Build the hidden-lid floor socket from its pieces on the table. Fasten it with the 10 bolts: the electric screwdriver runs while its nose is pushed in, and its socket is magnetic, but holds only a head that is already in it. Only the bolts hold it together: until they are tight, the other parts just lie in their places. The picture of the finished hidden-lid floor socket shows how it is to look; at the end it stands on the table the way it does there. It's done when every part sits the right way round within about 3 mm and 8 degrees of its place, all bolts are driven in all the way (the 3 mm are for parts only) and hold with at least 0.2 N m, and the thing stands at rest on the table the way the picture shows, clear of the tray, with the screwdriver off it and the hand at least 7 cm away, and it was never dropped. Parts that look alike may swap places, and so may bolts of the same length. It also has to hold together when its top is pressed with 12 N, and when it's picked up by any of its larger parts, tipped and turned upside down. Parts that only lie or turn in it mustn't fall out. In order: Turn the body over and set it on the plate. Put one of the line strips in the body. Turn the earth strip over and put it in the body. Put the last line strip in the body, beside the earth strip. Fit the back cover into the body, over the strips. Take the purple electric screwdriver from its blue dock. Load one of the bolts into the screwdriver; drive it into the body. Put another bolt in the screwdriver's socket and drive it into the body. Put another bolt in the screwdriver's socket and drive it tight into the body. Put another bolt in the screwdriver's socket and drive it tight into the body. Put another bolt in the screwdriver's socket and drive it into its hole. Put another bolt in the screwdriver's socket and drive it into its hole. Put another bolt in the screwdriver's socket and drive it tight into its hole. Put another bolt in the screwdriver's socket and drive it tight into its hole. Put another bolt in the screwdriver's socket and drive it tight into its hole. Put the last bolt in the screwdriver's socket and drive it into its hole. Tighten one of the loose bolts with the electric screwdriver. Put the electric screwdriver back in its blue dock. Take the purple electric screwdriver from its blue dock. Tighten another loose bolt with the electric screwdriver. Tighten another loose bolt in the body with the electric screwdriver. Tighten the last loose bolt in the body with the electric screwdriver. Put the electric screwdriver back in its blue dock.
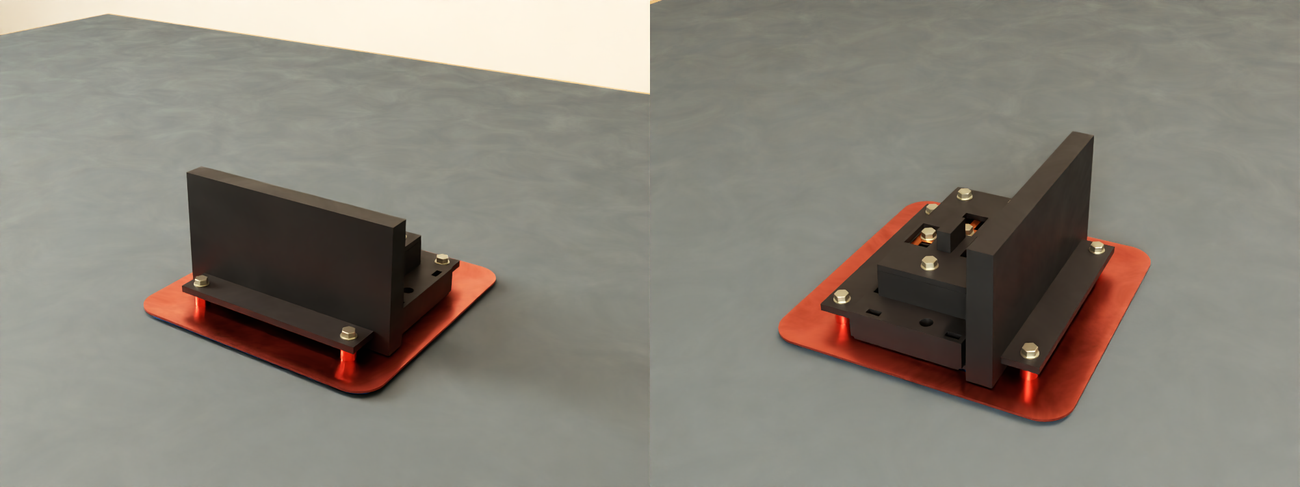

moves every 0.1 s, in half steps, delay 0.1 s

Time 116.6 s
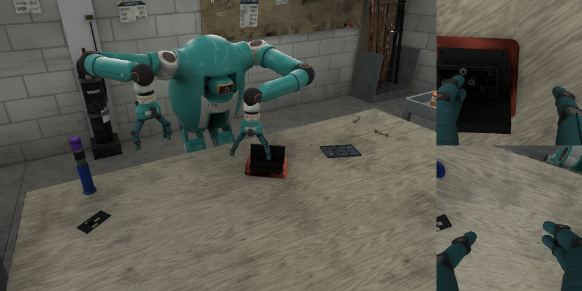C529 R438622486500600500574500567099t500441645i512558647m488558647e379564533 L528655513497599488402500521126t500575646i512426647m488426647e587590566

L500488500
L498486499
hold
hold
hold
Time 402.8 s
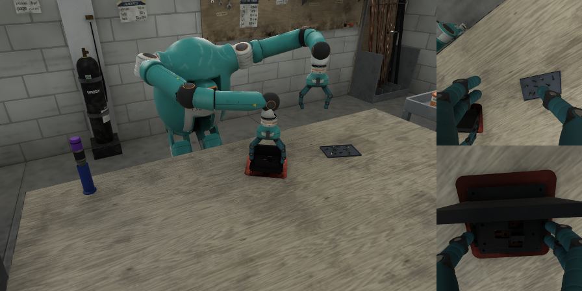C529 R544656508500600499598500479100t500441646i512558647m488557647e470593517 L602623561500600500598500480084t500551645i512450647m488450647e605561636

Ri500496500m500495500
Ri500497500m500497500
Rt500501500
Rt500503500
Rt500501500i500500499m500499500
R500502500t500505500i500497500m500496500
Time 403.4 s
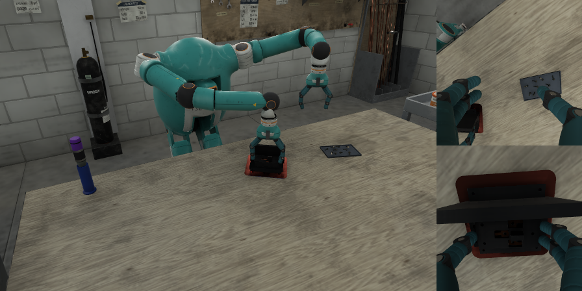C529 R544656508500600499598500479091t500444646i512552646m488552646e470593517 L602623561500600500598500480084t500551645i512450647m488450647e605561636

Rt500505500i500496500
Rt500505500m500495500
Rt500505500i500496500m500497500
Rt500504500m500496500
Rt500503500i500499500m500500501
Rt500501500i500498500m500497500
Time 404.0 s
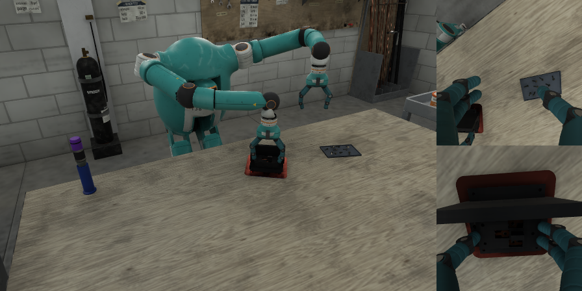C529 R544656508500600499598500479085t500448645i512550646m488549646e470593517 L602623561500600500598500480084t500551645i512450647m488450647e605561636

hold
Rt500501500m500497500
Ri500500501m500501501
hold
R500510496
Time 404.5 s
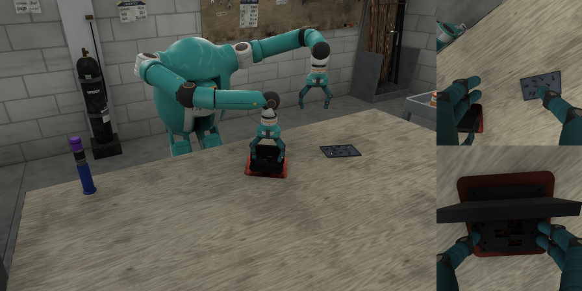C529 R544656508500600499598500479085t500448645i512551646m488550646e470592517 L602623562500600500598500480084t500551645i512450647m488450647e605561636

R502504497i500496500m500495500
R503504499t500503501
R502504504
R500504504
R498506503
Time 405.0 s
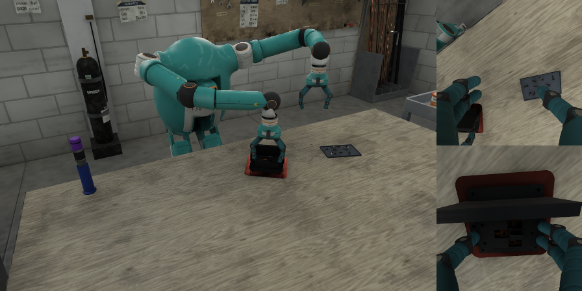C529 R544656508500600499598500479085t500447645i512550647m488548646e471593518 L602623562500600500598500480084t500551645i512450647m488450647e605561636

R496506502
R496508500
hold
R498506496t500501500
R497506494502500501500
